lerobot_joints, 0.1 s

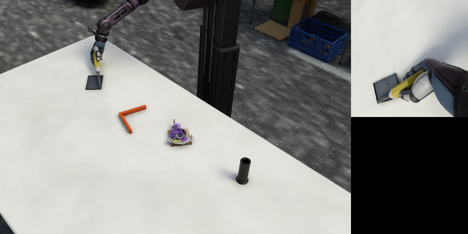R joints 24 37 -45 71 72 -40 86, 513 -152 48, 17 90 -40, 45 -43 -78, 21, tips 13 13 104, 20 45 106, 5 48 105, -9 36 47, -18 35 42. Torso joints 769. Base. Camera 694 1565 1164, -25 -70 -66, -94 34 1
{"j1.pos": 24.5, "j2.pos": 37.3, "j3.pos": -44.9, "j4.pos": 71.4, "j5.pos": 72.3, "j6.pos": -39.8, "j7.pos": 85.8, "grip.pos": 26, "thumb_x.pos": 12.6, "thumb_y.pos": 12.7, "thumb_z.pos": 104.0, "index_x.pos": 20.2, "index_y.pos": 45.3, "index_z.pos": 105.5, "middle_x.pos": 5.1, "middle_y.pos": 47.6, "middle_z.pos": 105.3, "ring_x.pos": -8.7, "ring_y.pos": 36.3, "ring_z.pos": 47.3, "little_x.pos": -18.1, "little_y.pos": 35.1, "little_z.pos": 42.4, "t1.pos": 768.6, "forward.pos": 0.0, "left.pos": 0.0, "turn_left.pos": 0.0}

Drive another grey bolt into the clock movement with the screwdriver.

{"j1.pos": 24.8, "j2.pos": 37.2, "j3.pos": -45.2, "j4.pos": 71.5, "j5.pos": 71.9, "j6.pos": -40.3, "j7.pos": 85.9, "grip.pos": 7, "thumb_x.pos": 7.3, "thumb_y.pos": 24.0, "thumb_z.pos": 102.1, "index_x.pos": 18.8, "index_y.pos": 40.8, "index_z.pos": 104.3, "middle_x.pos": 4.8, "middle_y.pos": 38.9, "middle_z.pos": 101.0, "ring_x.pos": -8.4, "ring_y.pos": 36.1, "ring_z.pos": 47.1, "little_x.pos": -17.7, "little_y.pos": 34.4, "little_z.pos": 43.2, "t1.pos": 768.6, "forward.pos": -0.1, "left.pos": 0.1, "turn_left.pos": 0.0}
